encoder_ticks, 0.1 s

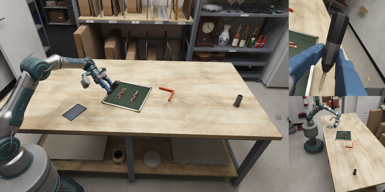R joints 26 44 75 -58 86 -75, 491 -455 175, -55 -67 -50, -83 50 24, 32. Torso joints 11. Base. Camera -473 -708 926, 77 2 -63, 3 -100 1
2342,2544,2898,1393,3028,1198,32,11,0,0,2048

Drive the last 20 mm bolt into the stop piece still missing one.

2354,2592,2836,1289,3006,1206,1,11,0,0,2048
